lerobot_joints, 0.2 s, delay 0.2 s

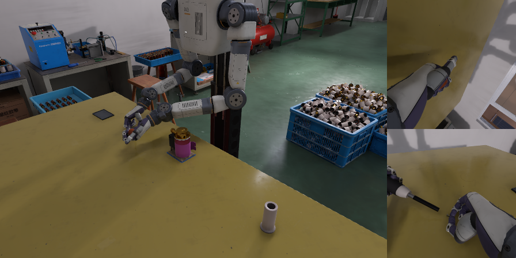R joints -19 -5 0 99 13 -31 30, 444 -134 4, 30 53 -79, 87 -48 0, 0, tips 18 42 105, 19 55 107, 6 45 63, -10 43 56, -22 42 51. L joints 7 7 -41 83 127 26 40, 581 -3 126, 81 -52 26, -44 -27 85, 0, tips 65 -95 80, 22 -50 83, 5 -48 82, -12 -44 79, -30 -52 78. Torso joints 812. Base. Camera 1007 976 712, -57 -65 -50, -74 67 -2
{"right_j1.pos": -19.2, "right_j2.pos": -5.3, "right_j3.pos": 0.3, "right_j4.pos": 99.0, "right_j5.pos": 12.7, "right_j6.pos": -30.6, "right_j7.pos": 29.9, "right_grip.pos": 0, "right_thumb_x.pos": 17.8, "right_thumb_y.pos": 41.8, "right_thumb_z.pos": 105.1, "right_index_x.pos": 19.0, "right_index_y.pos": 54.5, "right_index_z.pos": 107.0, "right_middle_x.pos": 6.3, "right_middle_y.pos": 44.9, "right_middle_z.pos": 62.8, "right_ring_x.pos": -10.4, "right_ring_y.pos": 43.0, "right_ring_z.pos": 55.8, "right_little_x.pos": -21.7, "right_little_y.pos": 42.1, "right_little_z.pos": 50.9, "left_j1.pos": 6.7, "left_j2.pos": 7.4, "left_j3.pos": -41.1, "left_j4.pos": 82.6, "left_j5.pos": 127.2, "left_j6.pos": 25.6, "left_j7.pos": 39.8, "left_grip.pos": 0, "left_thumb_x.pos": 65.5, "left_thumb_y.pos": -95.1, "left_thumb_z.pos": 79.8, "left_index_x.pos": 21.9, "left_index_y.pos": -50.4, "left_index_z.pos": 83.1, "left_middle_x.pos": 5.0, "left_middle_y.pos": -47.9, "left_middle_z.pos": 82.2, "left_ring_x.pos": -11.7, "left_ring_y.pos": -44.4, "left_ring_z.pos": 78.8, "left_little_x.pos": -29.9, "left_little_y.pos": -52.3, "left_little_z.pos": 78.2, "t1.pos": 811.8, "forward.pos": 0.0, "left.pos": 0.0, "turn_left.pos": 0.0}

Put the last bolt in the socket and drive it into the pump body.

{"right_j1.pos": -19.3, "right_j2.pos": -5.3, "right_j3.pos": 0.3, "right_j4.pos": 99.1, "right_j5.pos": 12.7, "right_j6.pos": -30.7, "right_j7.pos": 29.9, "right_grip.pos": 0, "right_thumb_x.pos": 18.0, "right_thumb_y.pos": 46.7, "right_thumb_z.pos": 102.2, "right_index_x.pos": 19.8, "right_index_y.pos": 50.7, "right_index_z.pos": 104.6, "right_middle_x.pos": 6.3, "right_middle_y.pos": 45.0, "right_middle_z.pos": 63.4, "right_ring_x.pos": -10.2, "right_ring_y.pos": 42.9, "right_ring_z.pos": 55.7, "right_little_x.pos": -21.2, "right_little_y.pos": 41.5, "right_little_z.pos": 51.5, "left_j1.pos": 5.9, "left_j2.pos": 5.4, "left_j3.pos": -41.3, "left_j4.pos": 80.9, "left_j5.pos": 124.5, "left_j6.pos": 25.2, "left_j7.pos": 40.8, "left_grip.pos": 0, "left_thumb_x.pos": 65.1, "left_thumb_y.pos": -94.9, "left_thumb_z.pos": 80.1, "left_index_x.pos": 22.0, "left_index_y.pos": -50.0, "left_index_z.pos": 80.0, "left_middle_x.pos": 5.0, "left_middle_y.pos": -47.7, "left_middle_z.pos": 78.6, "left_ring_x.pos": -11.7, "left_ring_y.pos": -44.5, "left_ring_z.pos": 75.7, "left_little_x.pos": -29.8, "left_little_y.pos": -52.3, "left_little_z.pos": 77.7, "t1.pos": 811.9, "forward.pos": 0.0, "left.pos": 0.2, "turn_left.pos": 0.0}
